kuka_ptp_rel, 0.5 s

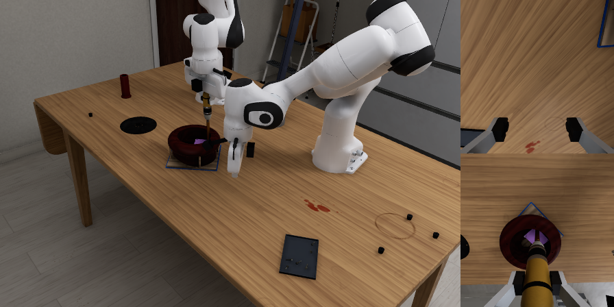R joints 26 0 23 135 3 46 47, 384 22 228, -3 2 -100, 0 100 2, 30. L joints -78 44 81 148 -67 49 -172, 467 276 114, 0 0 -100, -76 -66 0, 71. Camera 1236 1090 859, -57 -63 -53, -75 66 3

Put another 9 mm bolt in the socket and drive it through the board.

R: PTP_REL {A1 -0.19, A2 -0.45, A3 -0.19, A4 0.58, A5 0.25, A6 -0.13, A7 -0.57}
R: GRIP(0.0)
